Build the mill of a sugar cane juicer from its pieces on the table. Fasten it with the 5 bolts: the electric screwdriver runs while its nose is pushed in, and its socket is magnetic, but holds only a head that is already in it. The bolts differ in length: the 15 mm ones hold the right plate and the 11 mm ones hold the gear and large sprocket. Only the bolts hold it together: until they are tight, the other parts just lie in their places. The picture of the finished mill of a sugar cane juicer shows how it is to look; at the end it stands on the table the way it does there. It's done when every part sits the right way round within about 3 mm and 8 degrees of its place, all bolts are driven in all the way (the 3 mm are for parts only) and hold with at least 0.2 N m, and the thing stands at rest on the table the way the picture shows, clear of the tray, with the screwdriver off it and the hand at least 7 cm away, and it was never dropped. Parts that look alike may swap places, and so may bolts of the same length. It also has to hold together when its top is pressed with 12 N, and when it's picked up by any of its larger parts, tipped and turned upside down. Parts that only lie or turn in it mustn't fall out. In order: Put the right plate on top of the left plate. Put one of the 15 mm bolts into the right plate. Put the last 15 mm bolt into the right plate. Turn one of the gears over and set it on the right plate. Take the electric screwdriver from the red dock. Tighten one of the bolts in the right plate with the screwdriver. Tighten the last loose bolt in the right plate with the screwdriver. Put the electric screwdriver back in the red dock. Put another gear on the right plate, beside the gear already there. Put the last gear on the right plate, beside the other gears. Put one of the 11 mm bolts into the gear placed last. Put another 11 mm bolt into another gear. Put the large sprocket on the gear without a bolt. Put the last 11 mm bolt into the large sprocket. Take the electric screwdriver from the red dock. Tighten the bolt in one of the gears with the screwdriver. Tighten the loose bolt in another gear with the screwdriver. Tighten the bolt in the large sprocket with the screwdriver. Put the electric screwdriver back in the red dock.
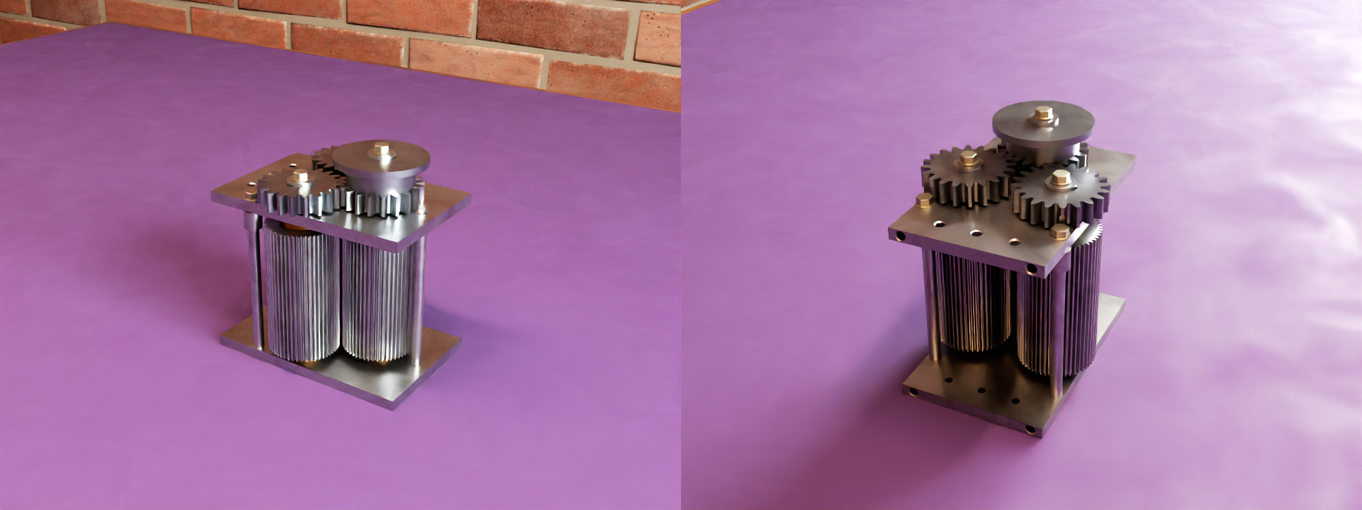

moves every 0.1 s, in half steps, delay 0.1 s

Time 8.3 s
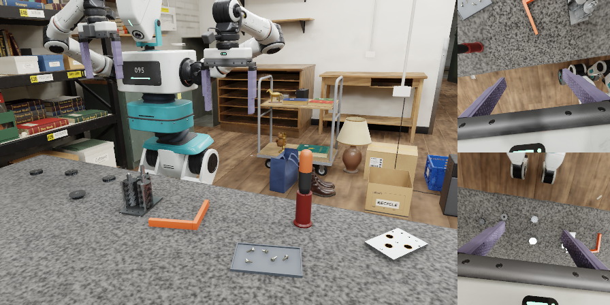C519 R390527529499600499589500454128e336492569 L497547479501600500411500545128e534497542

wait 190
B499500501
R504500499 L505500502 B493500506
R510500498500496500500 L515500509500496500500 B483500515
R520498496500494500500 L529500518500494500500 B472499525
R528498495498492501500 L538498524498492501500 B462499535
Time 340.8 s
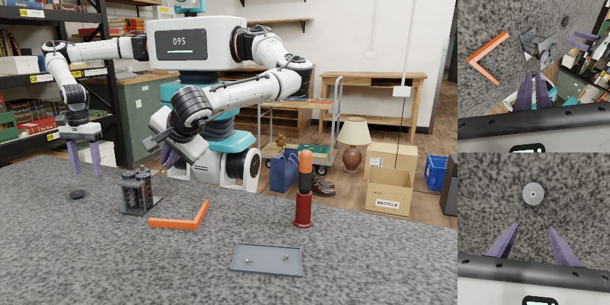C519 R377603500500600501404500529070e340505559 L454572441465564568425437521008e534520445

L435488541546468470500
L435498541546472469500
L437508543547474468500
L438514544547474468500
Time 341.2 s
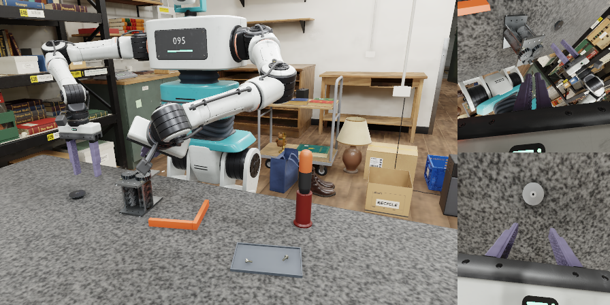C519 R377603500500600501404500529070e340505559 L441569451460547579412456481008e524524445

R500500500 L438518544547478466500
L448520536540484471500
L457520528530488477500
L472520522518492486500
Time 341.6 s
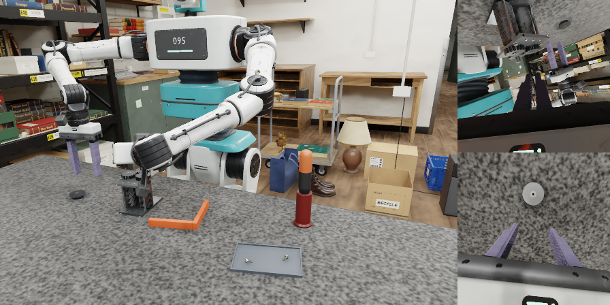C519 R377603500500600501404500529070e340505559 L428572460456528585410490458008e512532449

L482522520508496493500
L492516512
L497506503
hold
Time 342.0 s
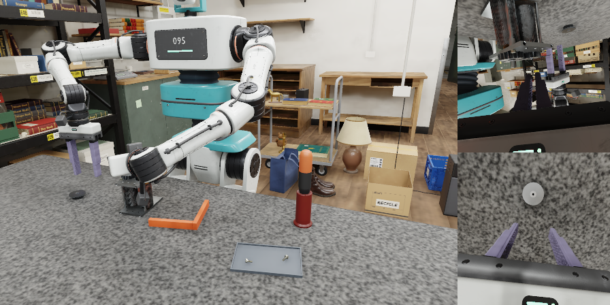C519 R377603500500600501404500529070e340505559 L423576465455524586411500454008e509535451

hold
hold
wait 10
L500502500
L501512502
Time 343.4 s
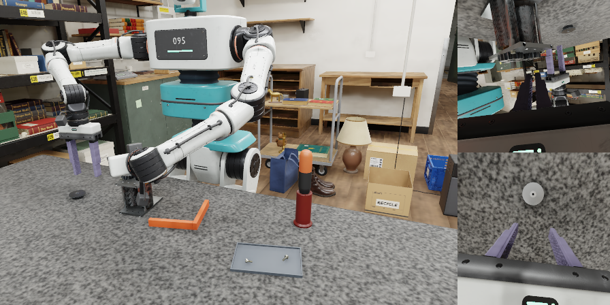C519 R377603500500600501404500529070e340505559 L423576464455524586411500454008e508535451

L503520501
L502522499
L501518497
L500512500
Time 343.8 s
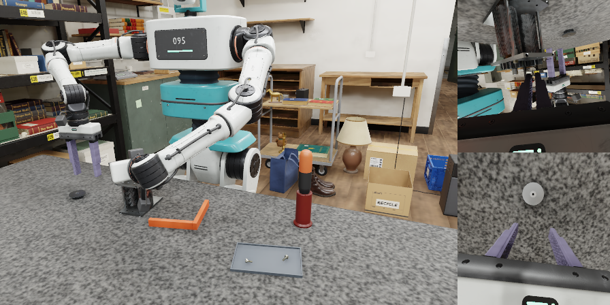C519 R377603500500600501404500529070e340505559 L424580464455524586411500454008e507537452

L500506500
L499504498
hold
L500502500
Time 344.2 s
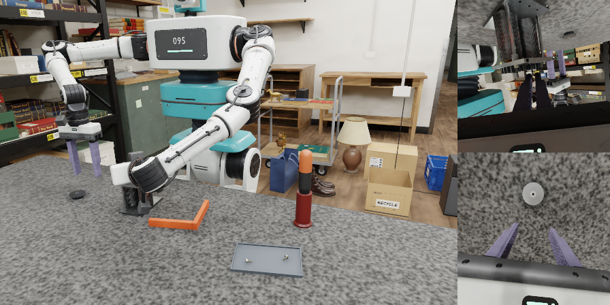C519 R377603500500600501404500529070e340505559 L424581464455524586411500454008e505537453

hold
L498504501
hold
L497506499
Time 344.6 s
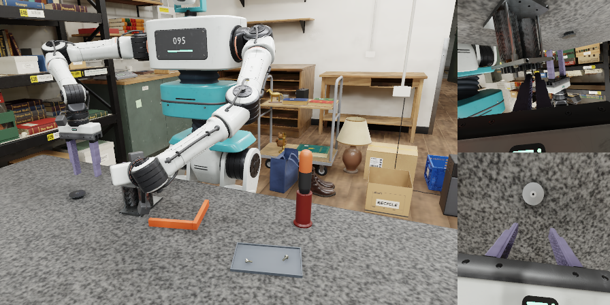C519 R377603500500600501404500529070e340505559 L424581464455524586411500454008e505537453

hold
L499506498
hold
hold
L498508501
L498510501
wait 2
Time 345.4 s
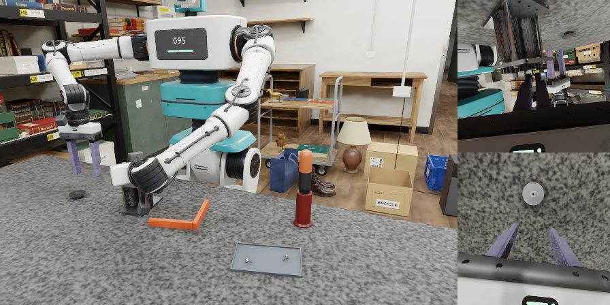C519 R377603500500600501404500529070e340505559 L424581464455523586411500454008e504537453

hold
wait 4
L500506500
L500500500
hold
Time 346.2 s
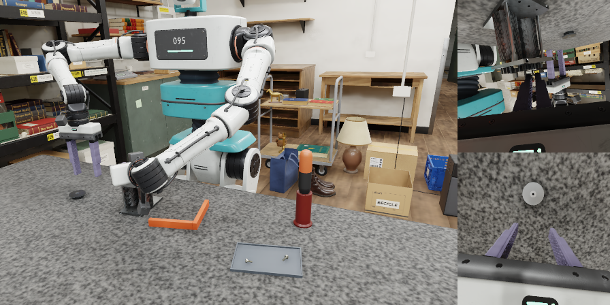C519 R377603500500600501404500529070e340505559 L424581464455524586411500454008e505537453

hold
L497500499
L497502499
L500502500
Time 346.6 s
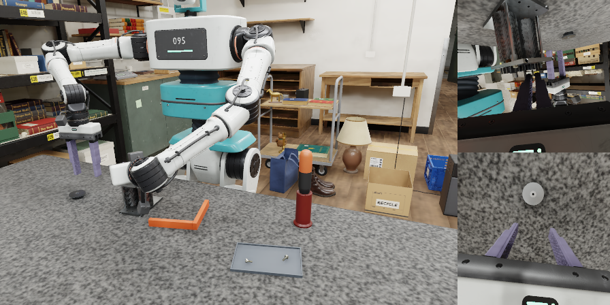C519 R377603500500600501404500529070e340505559 L423582464455524586411500454008e505537453

L502502499
hold
L501502502
hold
L498500501
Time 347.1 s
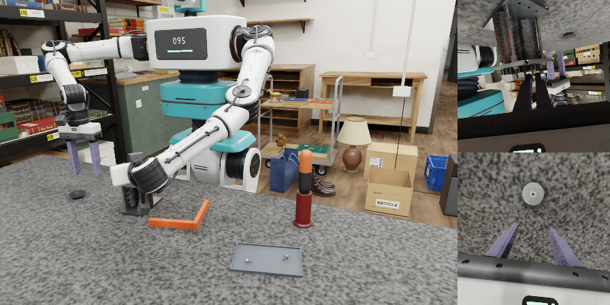C519 R377603500500600501404500529070e340505559 L423582464455524586411500454008e505538453

L499500498
L499502498
hold
hold
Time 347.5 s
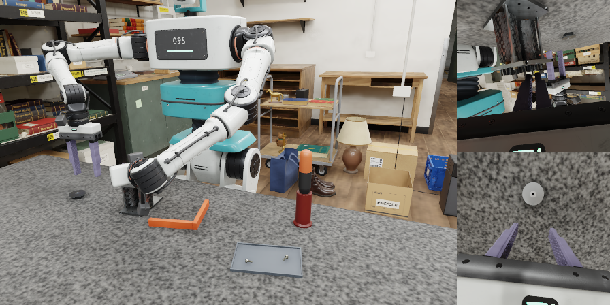C519 R377603500500600501404500529070e340505559 L423582464455524586411500454008e504538453

L500502500
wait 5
L500502500
L500504500500500500514
L500504500500500500504
hold
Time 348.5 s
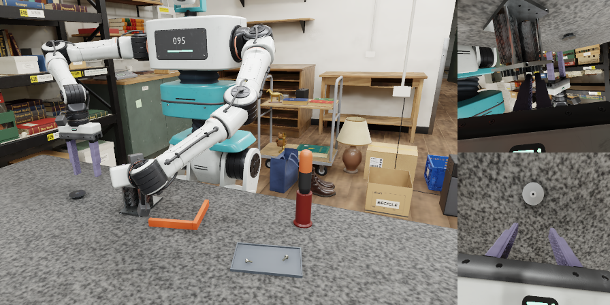C519 R377603500500600501404500529070e340505559 L423583464455524586411500454008e504538453

hold
hold
hold
hold
hold
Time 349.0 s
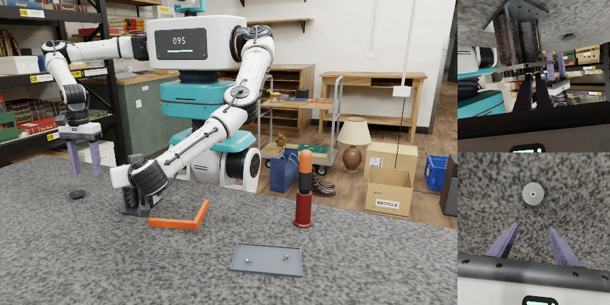C519 R377603500500600501404500529070e340505559 L423583464455524586411500454012e504538453

hold
hold
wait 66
L502488495
L506474489500500500504
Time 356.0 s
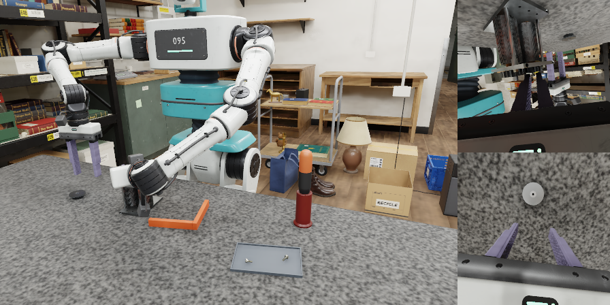C519 R377603500500600501404500529070e340505559 L423583464455524586411500454012e504538453

L516468481498500494500
L527470472495498487500
L543478461491496478500
L554486452486494471500
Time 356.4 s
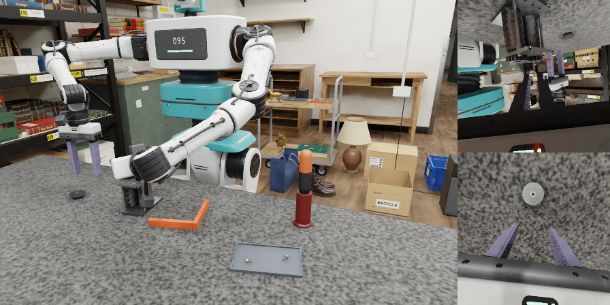C519 R377603500501600501404500529070e340505559 L428576459456530585412505453016e509534450

L563498447482490466500
L569506442481488464500
L573512440481486463500e547454483
L572516438481486463505
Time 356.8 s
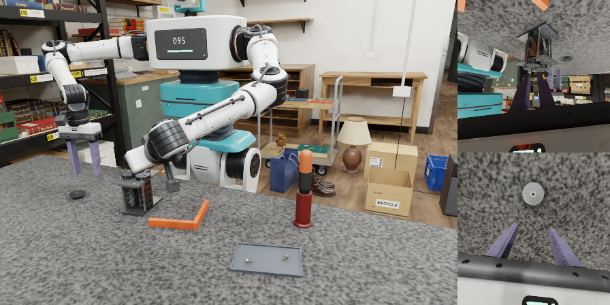C519 R377603500501600501404500529070e340505559 L442576447460552576419520444016e521526445

L570520439481484464500
L569520442480482467500
L570522439478482468500
L571526437478480466497e533468497
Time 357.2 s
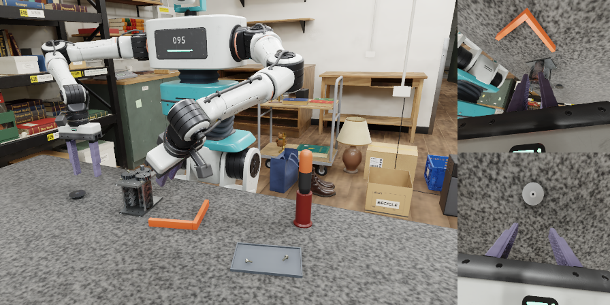C519 R377603500500600501404500529070e340505559 L458580434467572561434530430021e530518444

L573526434476478469500
L576524433475478469500
L578524432473476470507
L576528433474474472500
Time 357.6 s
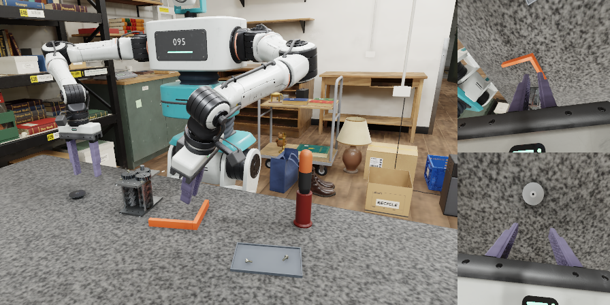C519 R377603500500600501404500529070e340506559 L474586419478588542455529416018e538512443

L574532433472474474500e528482506
L573536434472474474500
L572542438471474477500
L570548444473476481500
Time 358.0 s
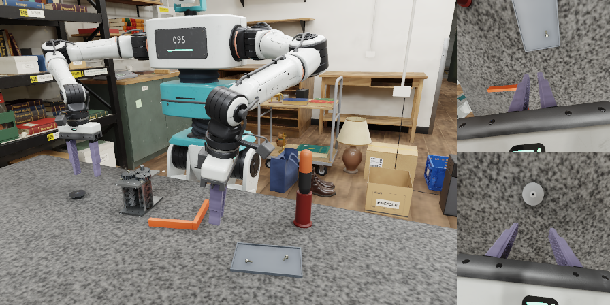C519 R377603500500600501404500529070e340505558 L490593405490598519478517404018e544508445

L558542451476480484500
L543538461480484489500
L527534476487490494500
L514532488494494496500e497506499
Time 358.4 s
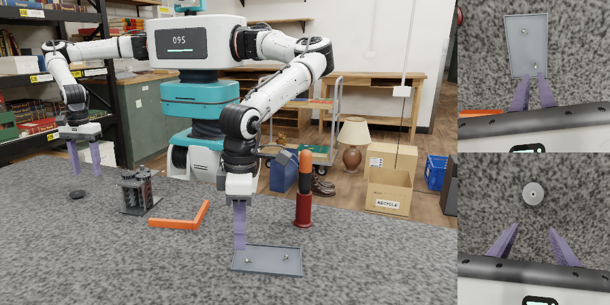C519 R377603500500600501404500529070e340505558 L501603395498600502493502400018e548510446

Re499500498 L505522496
Le497500499
Re501496497 L500498500
hold
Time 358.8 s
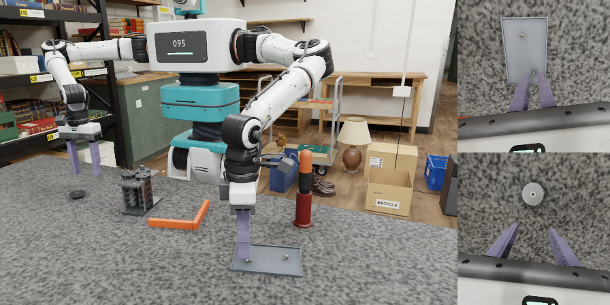C519 R377603500500600501404500529070e340504558 L502606394500600501495501400018e547511446

hold
hold
L500500500
hold
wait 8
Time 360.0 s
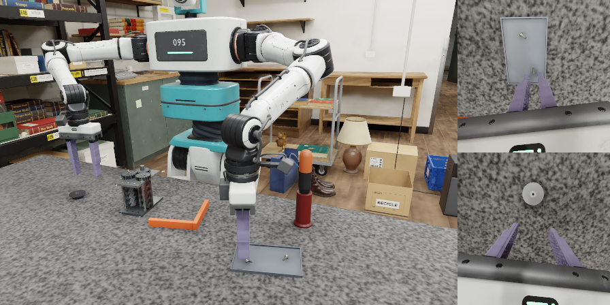C519 R377603500500600501404500529070e340505558 L502606394500600501495501400018e547511446

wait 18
L500504500
L500514500
L499522498500498500500
L499524498
L499520498
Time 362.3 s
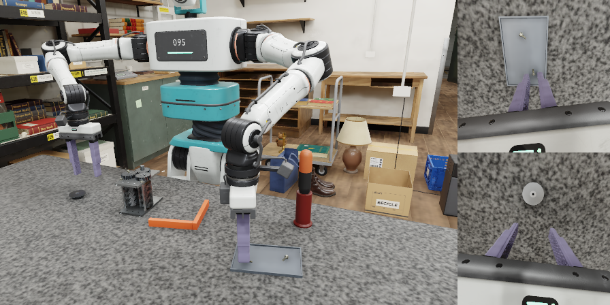C519 R377603500500600501404500529070e340505558 L502609394500600501495501400018e546513446

L502514499
L500508500
hold
hold
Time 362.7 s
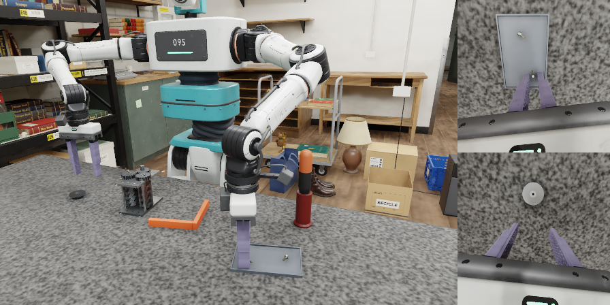C519 R377603500500600501404500529070e340505558 L502612394500600501496501400018e545514446

L500504500500500500482
hold
hold
hold
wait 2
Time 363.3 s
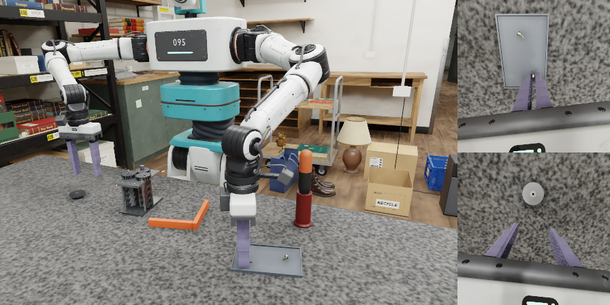C519 R377603500500600501404500529070e340505558 L502612394500600501496501400008e545514446

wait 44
L501498502
L499480503
L493462505503502503500
L481456516507506508500
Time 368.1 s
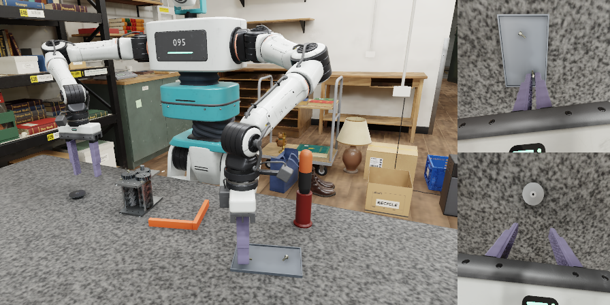C519 R377603500500600501404500529070e340505558 L502609394499600501496501400008e546513446

L466460533514512514500
L449458549520518522500
L437456562524520527500e504494500
L431454569525522531500
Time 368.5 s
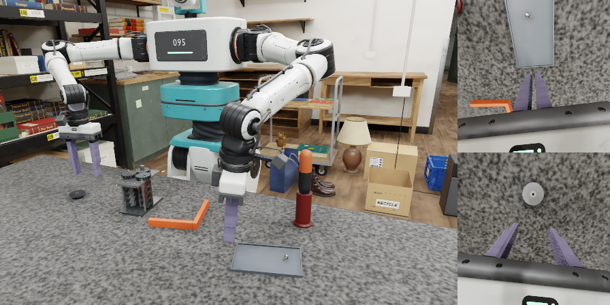C519 R377603500500600501404500529070e340505558 L493600402487598513484511402008e549511446

L428452572526524533500
L427454575525524535500
L422456575524522538500
L423460576525520540500e494516500
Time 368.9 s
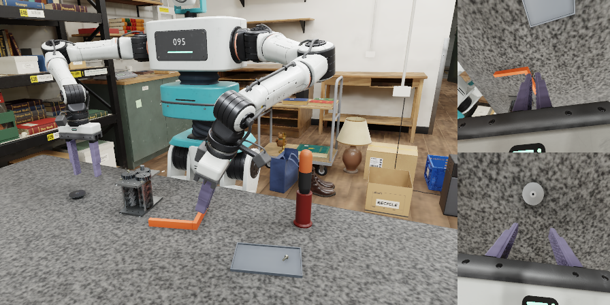C519 R377603500500600501404500529070e340504558 L477589418468588534463522410008e549512447

L422462575523520540500
L420464573522520543500
L420468575520518544500
L423470576519516546500
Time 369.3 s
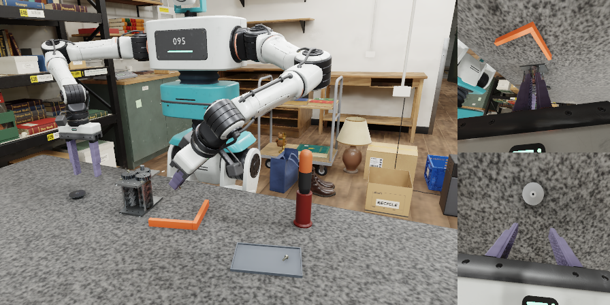C519 R377603500500600501404500529070e340504558 L460581435450568554443522421008e547517447

R500500500 L423472576519516546500e483544505
L422476575517514547500
L428482568516510545500
L443486556513506538500
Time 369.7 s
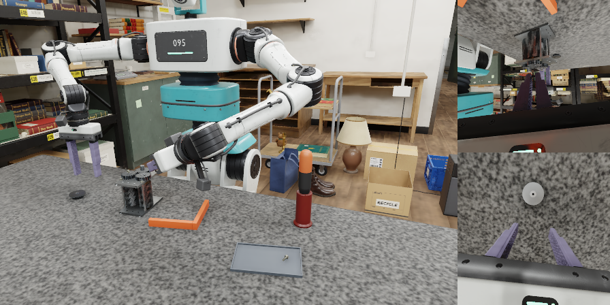C519 R377603500501600501404500529070e340505559 L443576451438540568429508430008e543527448

L456494541509504527500e479548517
L469506530504502516500
L482516520
L493512509501500502500
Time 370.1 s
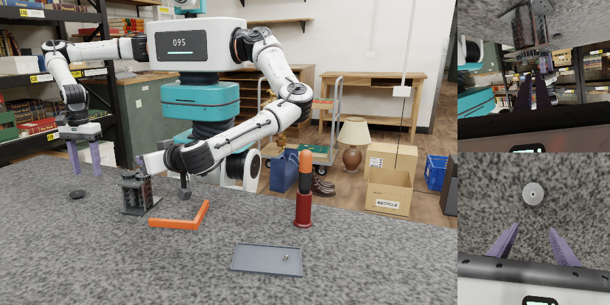C519 R377603500500600501404500529070e340505558 L435575460435525572426500433008e538537451

hold
hold
hold
hold
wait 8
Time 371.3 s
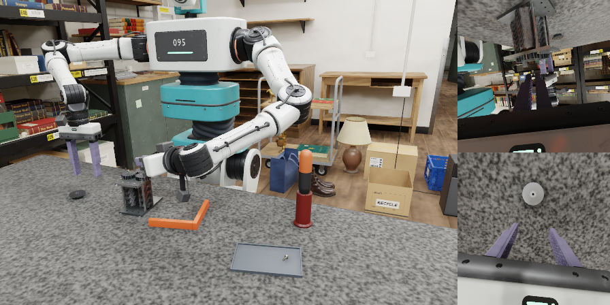C519 R377603500500600501404500529070e340505558 L434576461435524572426499433008e538538452

hold
L500502500
L500508500
L500518500
L500520500
L500518500
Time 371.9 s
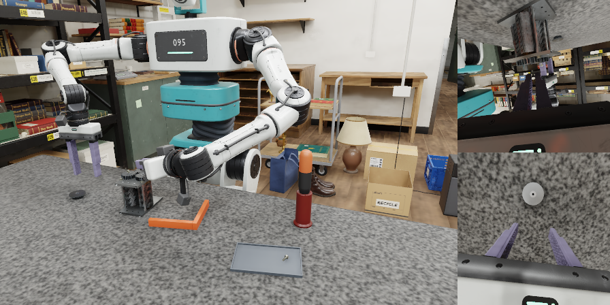C519 R377603500500600501404500529070e340505558 L434579460435524572426500433008e537539452

L500514500
L500508500
L499504498e498510505
L501504497
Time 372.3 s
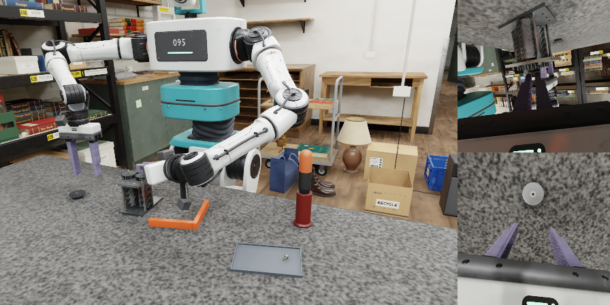C519 R377603500500600501404500529070e340505558 L434581460435524572426499433008e536540453

hold
L498502501
hold
L498502501
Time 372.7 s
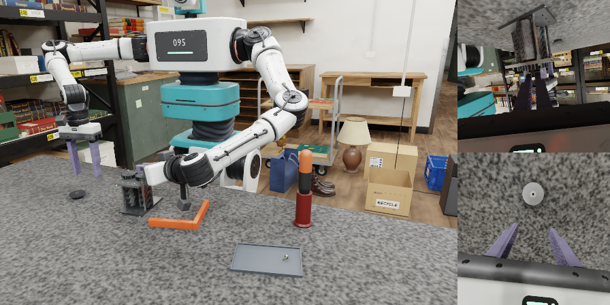C519 R377603500500600501404500529070e340505558 L434582460435524572426499433008e536541453

L497502499
hold
L499502498
L502502499
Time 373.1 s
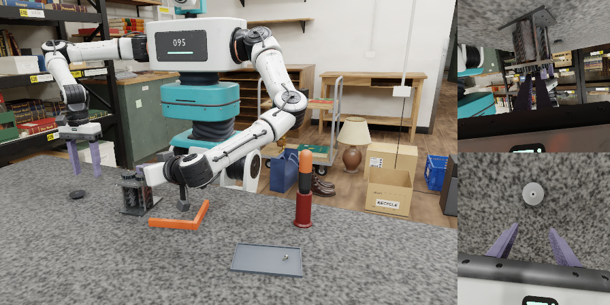C519 R377603500500600501404500529070e340505558 L434582460435524572426500433008e535542453

hold
L500502500
hold
L500504500
hold
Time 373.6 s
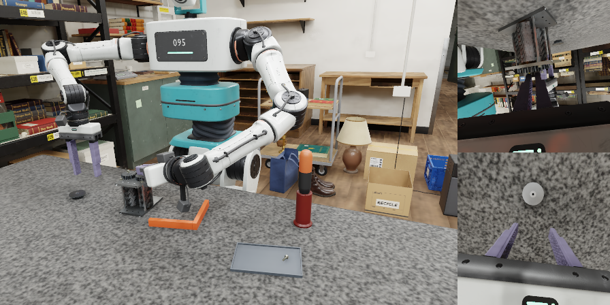C519 R377603500500600501404500529070e340505558 L434583460435524572426499433008e535542453

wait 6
L502502499500500500514
L502502499500500500504
hold
hold
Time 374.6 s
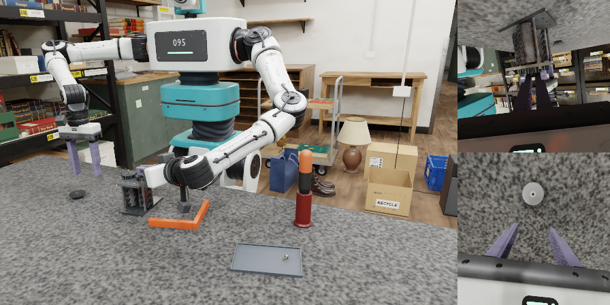C519 R377603500500600501404500529070e340505558 L434583460435524572426499433008e535542454

hold
hold
hold
hold
